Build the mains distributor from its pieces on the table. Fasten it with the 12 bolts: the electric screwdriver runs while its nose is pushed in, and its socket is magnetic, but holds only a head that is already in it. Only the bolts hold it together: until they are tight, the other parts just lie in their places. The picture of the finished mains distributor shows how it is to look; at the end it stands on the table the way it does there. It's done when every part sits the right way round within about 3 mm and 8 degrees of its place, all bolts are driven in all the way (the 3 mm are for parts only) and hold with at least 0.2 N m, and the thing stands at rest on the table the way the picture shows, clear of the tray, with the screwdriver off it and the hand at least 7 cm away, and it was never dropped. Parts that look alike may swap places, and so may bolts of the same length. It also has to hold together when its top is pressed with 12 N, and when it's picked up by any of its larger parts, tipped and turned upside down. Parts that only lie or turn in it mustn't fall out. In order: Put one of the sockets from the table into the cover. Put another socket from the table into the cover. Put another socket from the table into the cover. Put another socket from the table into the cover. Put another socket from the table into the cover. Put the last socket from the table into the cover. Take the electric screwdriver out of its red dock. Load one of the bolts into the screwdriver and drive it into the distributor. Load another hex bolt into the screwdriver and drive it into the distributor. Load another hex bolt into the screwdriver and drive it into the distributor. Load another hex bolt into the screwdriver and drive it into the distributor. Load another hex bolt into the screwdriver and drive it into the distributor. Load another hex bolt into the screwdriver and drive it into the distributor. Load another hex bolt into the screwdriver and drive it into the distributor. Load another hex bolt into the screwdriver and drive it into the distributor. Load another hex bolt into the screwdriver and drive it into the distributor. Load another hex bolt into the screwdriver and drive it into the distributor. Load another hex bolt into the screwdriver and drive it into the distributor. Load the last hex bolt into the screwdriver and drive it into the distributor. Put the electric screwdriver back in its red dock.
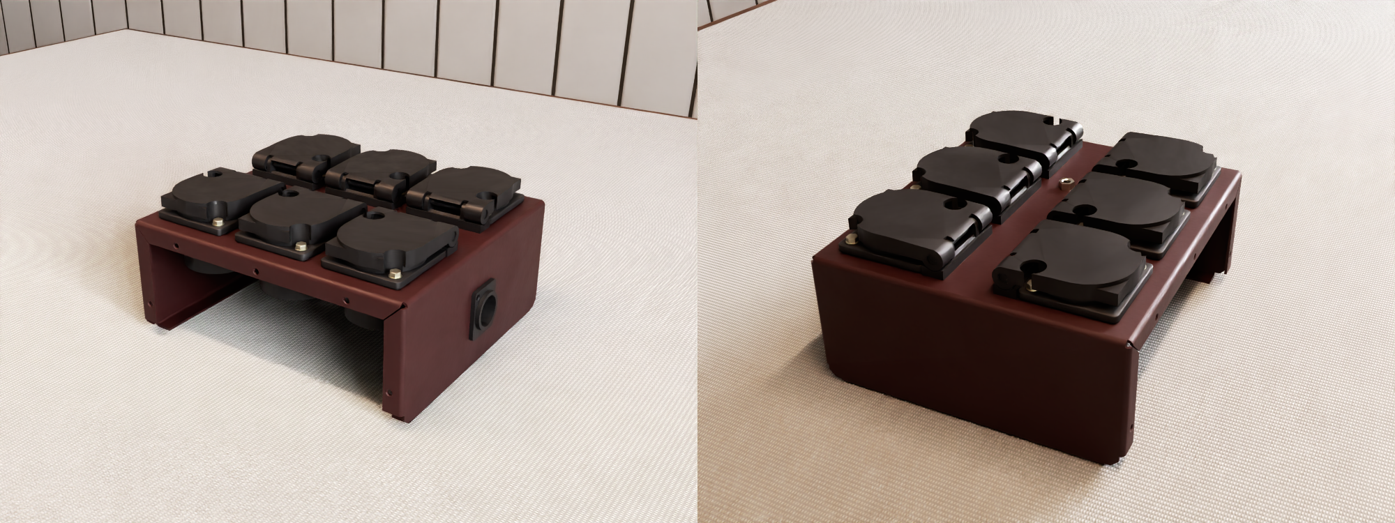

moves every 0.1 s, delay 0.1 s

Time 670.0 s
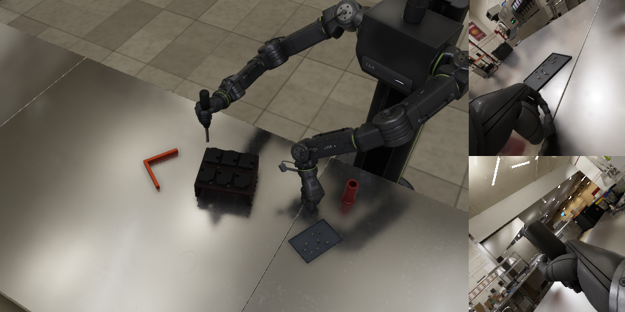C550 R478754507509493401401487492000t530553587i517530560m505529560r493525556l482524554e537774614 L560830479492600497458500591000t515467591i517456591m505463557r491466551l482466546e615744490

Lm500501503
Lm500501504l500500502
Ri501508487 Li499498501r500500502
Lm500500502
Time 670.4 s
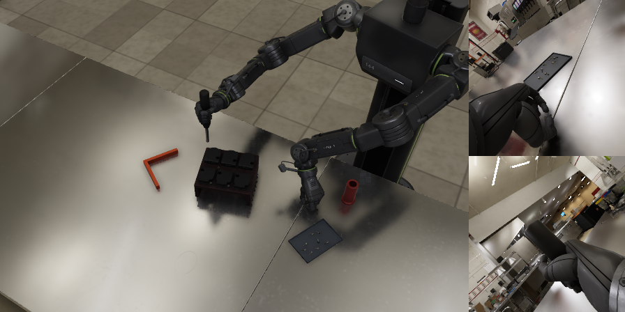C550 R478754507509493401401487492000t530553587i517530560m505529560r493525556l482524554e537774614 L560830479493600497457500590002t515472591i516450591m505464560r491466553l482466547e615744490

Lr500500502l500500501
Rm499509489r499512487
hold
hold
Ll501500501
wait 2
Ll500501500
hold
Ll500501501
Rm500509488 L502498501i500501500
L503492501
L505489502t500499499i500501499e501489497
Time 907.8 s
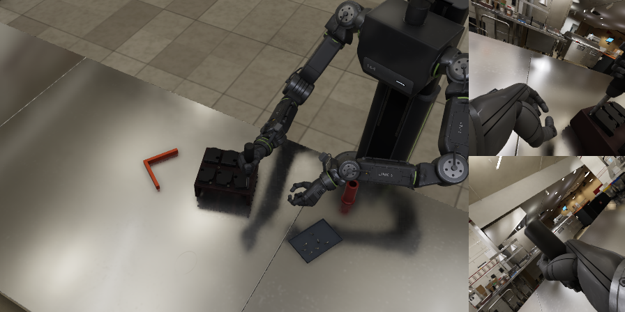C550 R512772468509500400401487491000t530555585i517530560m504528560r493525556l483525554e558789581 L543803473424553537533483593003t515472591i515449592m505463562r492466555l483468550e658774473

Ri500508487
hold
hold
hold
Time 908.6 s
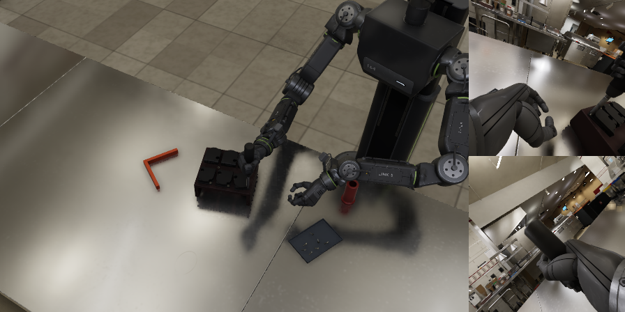C550 R512772468509500400401487491000t530555586i516530560m505528560r493525556l483525554e557789581 L543803473424553537533483593003t515472591i515449592m505463562r492466555l483468550e658774473

Ri501507486m499509489
hold
Rt498506496
hold
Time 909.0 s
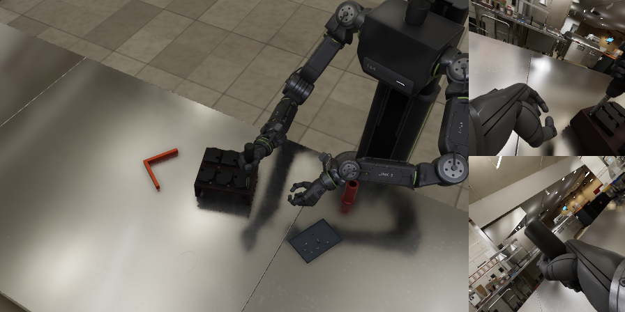C550 R512772468509500400401487491000t530555586i516530560m505528560r493525556l483525554e557789581 L543803473424553537534483593003t515472591i515449592m505463562r492466555l483468550e658774473

hold
hold
hold
R496510503l498509483
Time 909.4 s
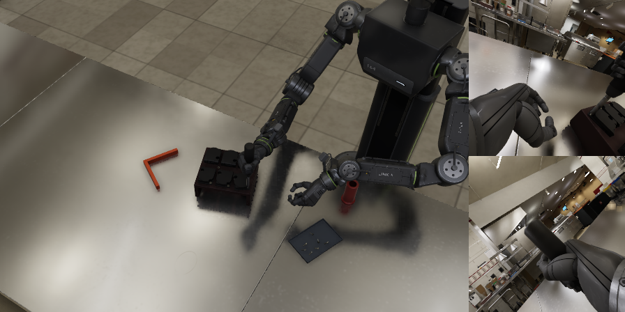C550 R512772468509500400401487491000t530555586i516530560m504528560r493525556l483525554e557789581 L543803473424553537533483593003t515472591i515449592m505463562r492466555l483468550e658774473

R496508504
hold
hold
R497508503
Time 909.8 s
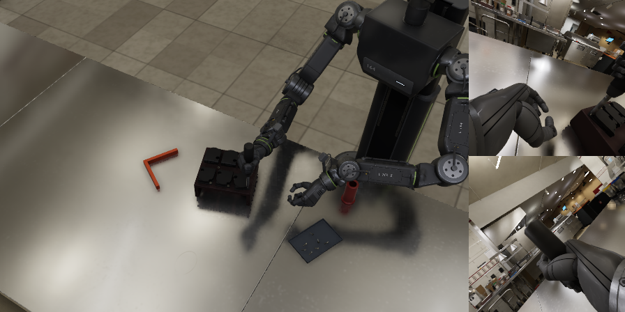C550 R511772468509500400401487491000t530555586i516530560m504528560r493525556l482524553e557789581 L543804473424553537533483593003t515472591i515449592m505463562r492466555l483468550e658774473

hold
R498509503
R498510503
hold
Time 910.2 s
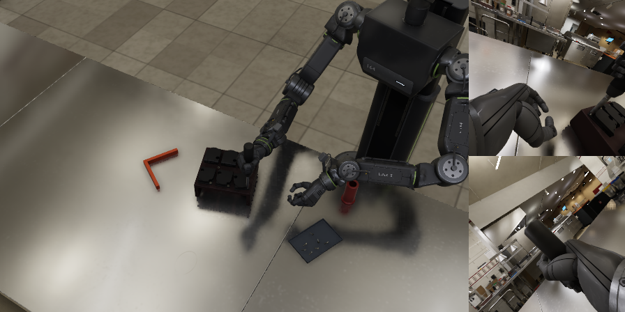C550 R511772468509499400401487491000t530555586i516530560m504528560r493525556l482524553e558790581 L543803473424553537534483593003t515472591i515449592m505463562r492466555l483468550e658774473

Rl499510484
hold
R497511503
Rm500509489
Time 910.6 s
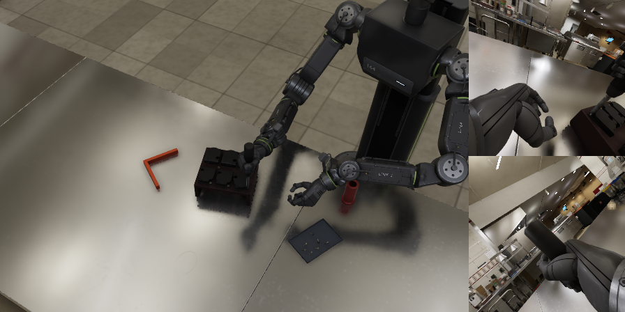C550 R511772468509500400401487491000t530555586i516530560m504528560r493525556l483525553e558790581 L543803473424553537533483593003t515472591i515449592m505463562r492466555l483468550e658774473

hold
hold
Rr498512486
R497511503
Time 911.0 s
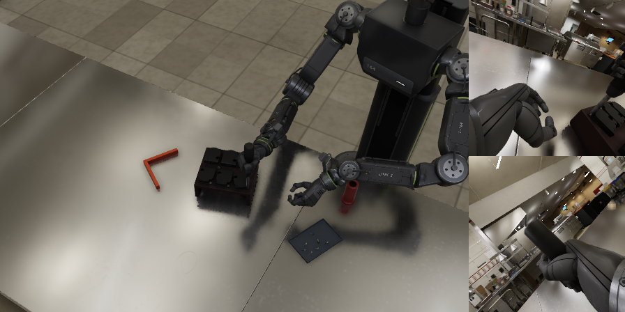C550 R512772468509500400401487491000t530555586i516530560m505528560r493525556l483525554e558790581 L543803473424553537533483593003t515472591i515449592m505463562r492466555l483468550e658774473

hold
hold
R497512503
Rt498505496r498512487
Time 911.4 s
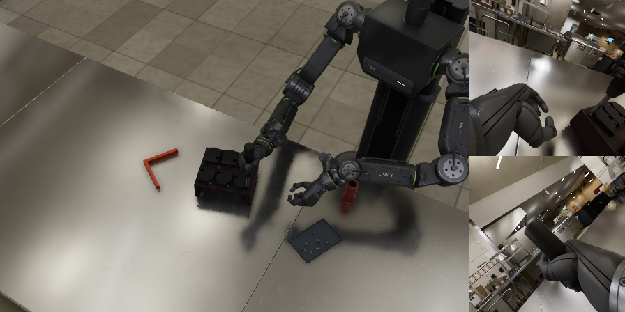C550 R512772468509500400401487491000t530555586i516530560m505528560r493524556l483525553e558789581 L543803473424553537533483593003t515472591i515449592m505463562r492466555l483468550e658774473

hold
hold
R497512503
hold
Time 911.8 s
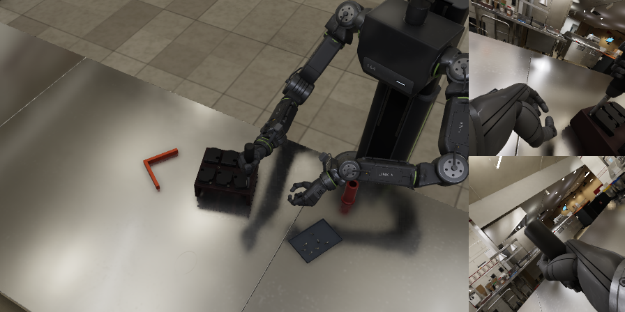C550 R512772468509500400401487491000t530555585i516530560m505528560r493524556l483525553e558789581 L543803473424553537533483593003t515472591i515449592m505463562r492466555l483468550e658774473

Ri501507486
Rt499505498
hold
Rm499509489
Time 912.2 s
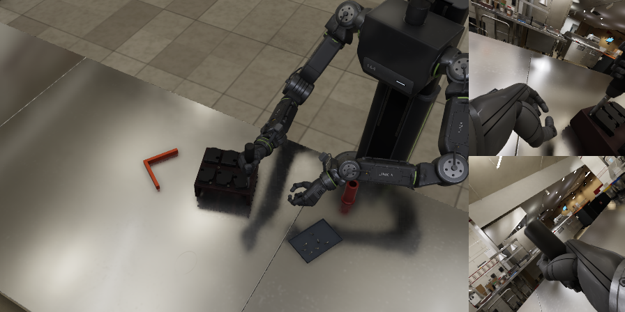C550 R512772468509501400401487491000t531555585i517530560m505528560r493524556l483525553e557789581 L543803473424553537534483593003t515472591i515449592m505463562r492466555l483468550e658774473

Rt498505497
hold
hold
hold
